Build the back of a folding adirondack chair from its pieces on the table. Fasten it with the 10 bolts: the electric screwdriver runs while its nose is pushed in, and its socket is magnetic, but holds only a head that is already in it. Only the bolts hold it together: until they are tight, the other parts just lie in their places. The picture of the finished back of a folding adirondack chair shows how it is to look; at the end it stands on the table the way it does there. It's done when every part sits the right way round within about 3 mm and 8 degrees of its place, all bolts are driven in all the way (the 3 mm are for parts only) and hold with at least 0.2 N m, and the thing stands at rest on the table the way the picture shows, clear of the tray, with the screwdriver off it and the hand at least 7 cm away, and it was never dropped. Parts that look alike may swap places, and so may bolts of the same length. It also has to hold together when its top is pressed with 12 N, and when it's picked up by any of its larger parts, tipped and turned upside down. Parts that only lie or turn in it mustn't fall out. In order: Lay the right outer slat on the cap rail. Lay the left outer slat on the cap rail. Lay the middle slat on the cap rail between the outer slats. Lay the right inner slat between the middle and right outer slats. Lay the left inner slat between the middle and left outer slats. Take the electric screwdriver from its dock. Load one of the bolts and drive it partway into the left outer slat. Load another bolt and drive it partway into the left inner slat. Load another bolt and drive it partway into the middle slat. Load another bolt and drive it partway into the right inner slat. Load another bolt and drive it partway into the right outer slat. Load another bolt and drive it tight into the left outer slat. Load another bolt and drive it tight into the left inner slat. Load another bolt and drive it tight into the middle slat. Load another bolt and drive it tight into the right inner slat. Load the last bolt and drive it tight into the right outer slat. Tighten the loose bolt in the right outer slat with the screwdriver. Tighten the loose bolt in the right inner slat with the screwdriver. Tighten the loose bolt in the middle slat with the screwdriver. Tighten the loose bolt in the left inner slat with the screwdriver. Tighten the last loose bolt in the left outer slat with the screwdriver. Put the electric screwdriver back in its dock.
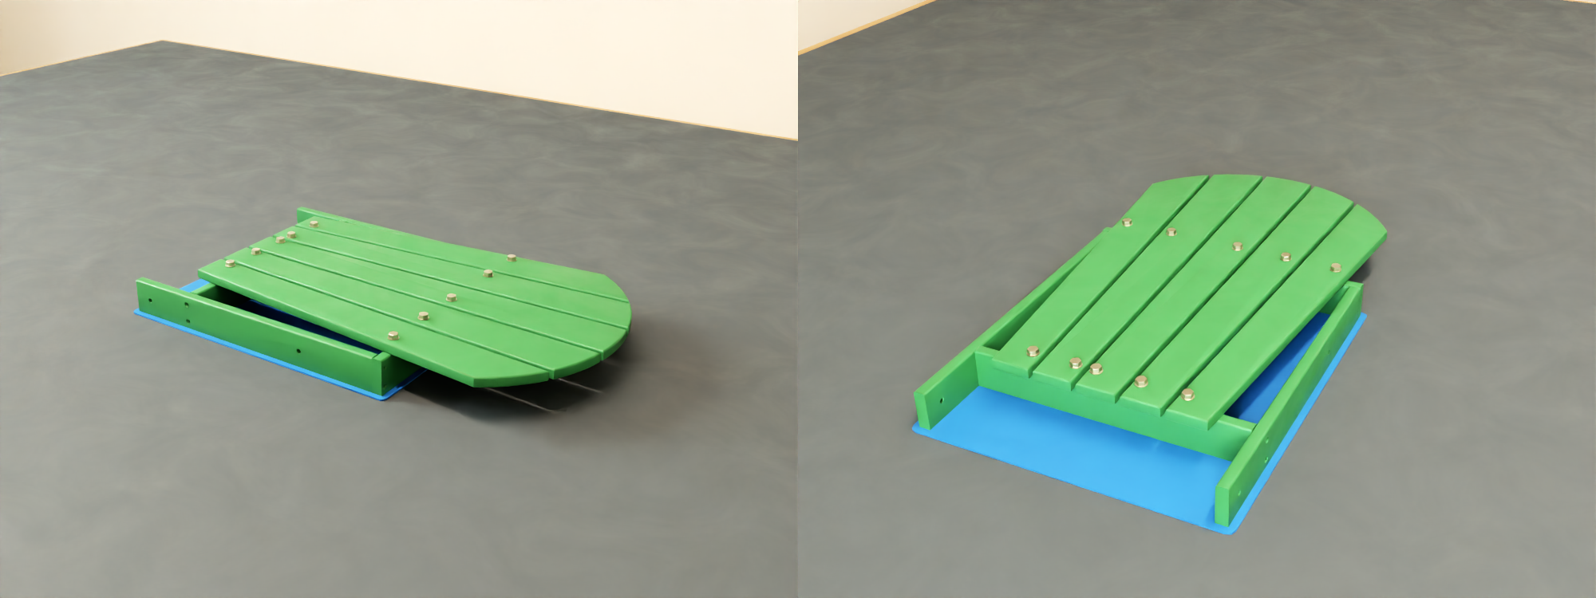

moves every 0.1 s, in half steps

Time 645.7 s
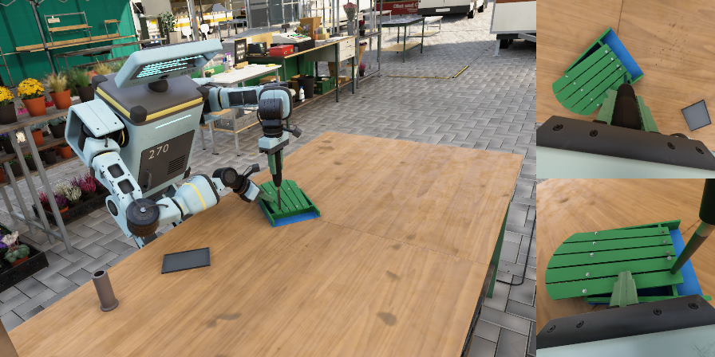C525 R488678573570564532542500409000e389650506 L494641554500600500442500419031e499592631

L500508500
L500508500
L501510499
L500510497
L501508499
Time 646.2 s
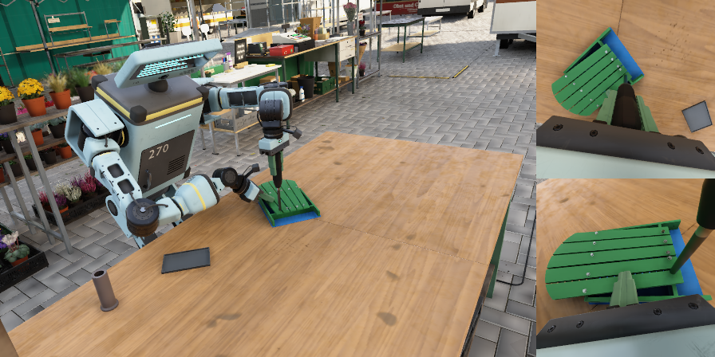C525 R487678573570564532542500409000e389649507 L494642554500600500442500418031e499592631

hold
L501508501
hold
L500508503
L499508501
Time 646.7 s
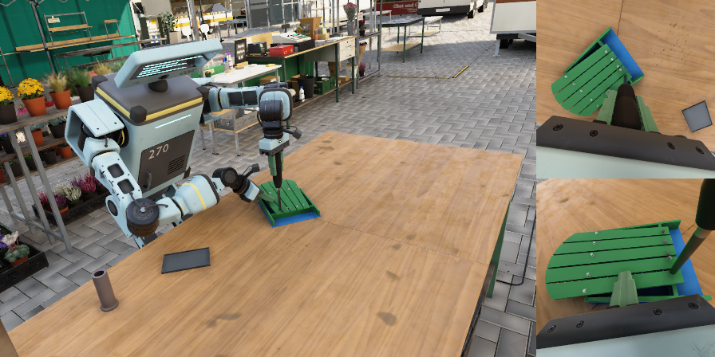C525 R487678573570564532542500409000e389650507 L494642554500600500442500418031e499593631

L499508499
hold
hold
L500508500
hold
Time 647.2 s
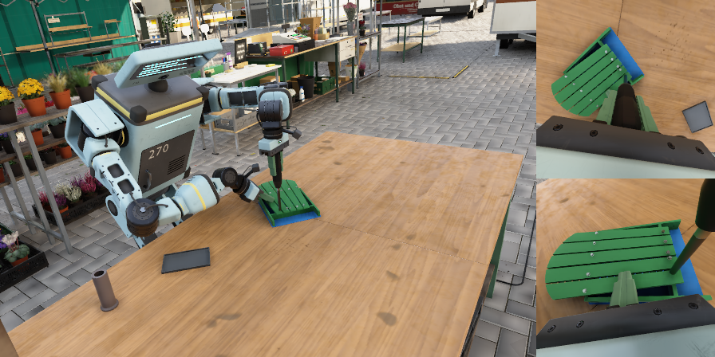C525 R487678573570564532542500409000e389650506 L494643554501600500442500418031e499593631

L501510499
hold
L500508500
hold
L500508500
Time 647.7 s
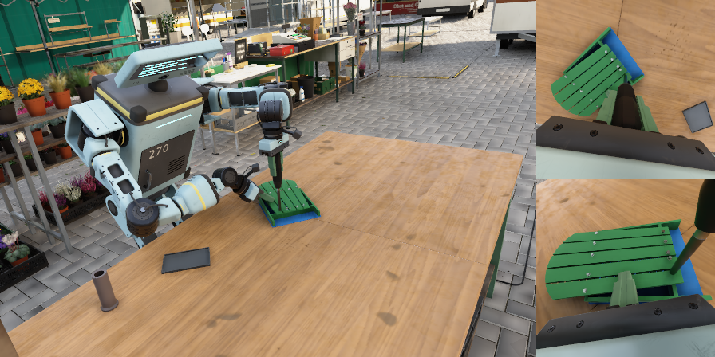C525 R487678573570564532542500409000e389650506 L494643554501600500442500418031e499593631

hold
L500510500
hold
hold
hold
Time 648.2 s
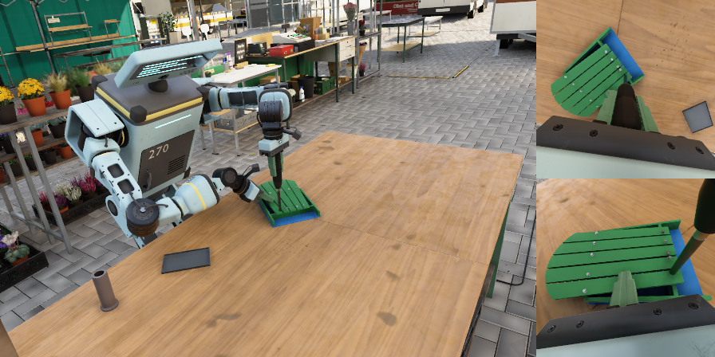C525 R487678573570564532542500409000e389650506 L494643554501600500442500418031e499593631

hold
hold
hold
L500510500
hold
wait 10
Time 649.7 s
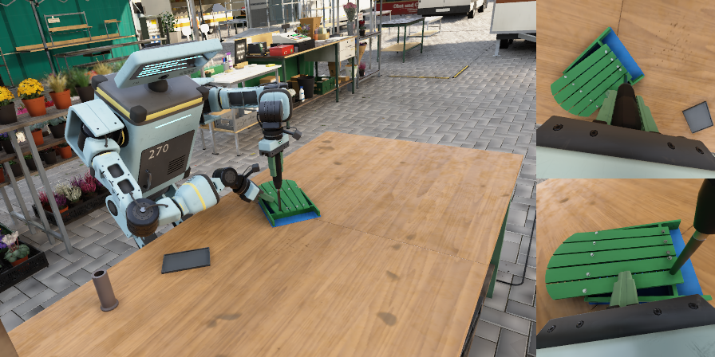C525 R487678573570564532542500409000e389650507 L494643554501600500442500418031e499593631

Le498570493
hold
hold
hold
hold
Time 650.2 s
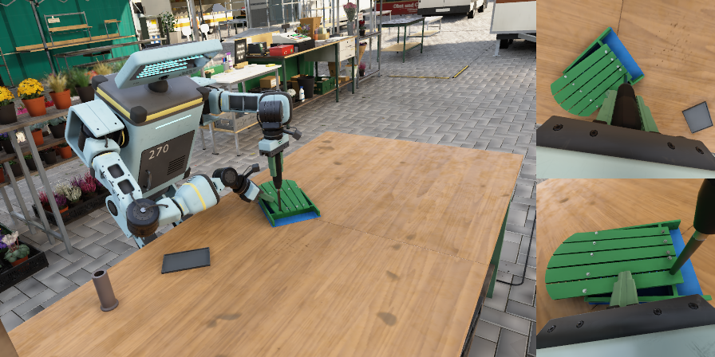C525 R487678573570564532542500409000e389650506 L494643554501600500442500418031e499601630

L501508499
L501506499
L500502500
L500496500
L503492500
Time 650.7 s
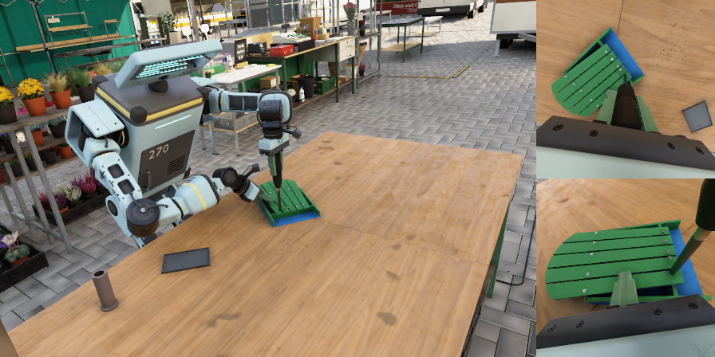C525 R487678573570564532542500409000e389650506 L494642554500600500442500418031e499601630

L507486501
L516478503
L526476507
L526488507
L523496505
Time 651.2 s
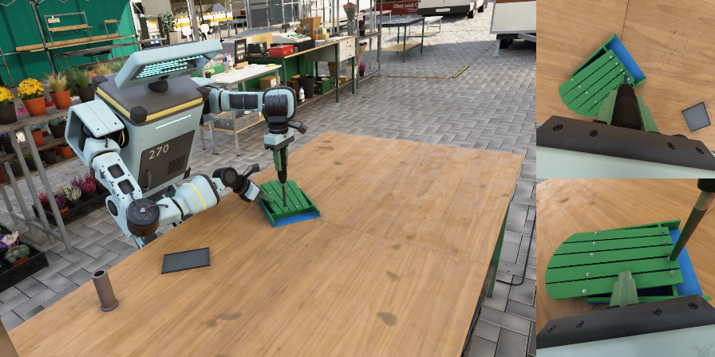C525 R488678573570564532542500409000e389650506 L499639556500600500442500419031e499599631

L514498502
hold
L501498501
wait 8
L500500500
L500506500
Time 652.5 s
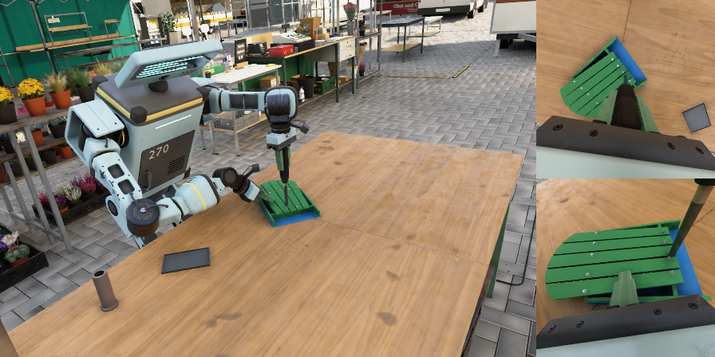C525 R488678573570564532542500409000e389650506 L500639556500600500442500419031e500599632

L500510500
L501510501
L501508501
L500508500
L500510497
